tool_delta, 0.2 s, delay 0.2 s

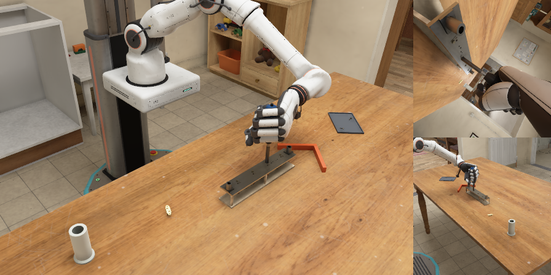R 100 557 888, -98 18 -8, 11 17 -98, 0, tips 49 92 145, 29 59 90, 8 56 91, -14 51 84, -32 49 80. Base. Camera 717, 1 55 84, 100 -1 0

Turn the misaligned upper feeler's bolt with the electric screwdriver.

R501499499t499501500i500501496m500511496r499511496l500506491 B500500500
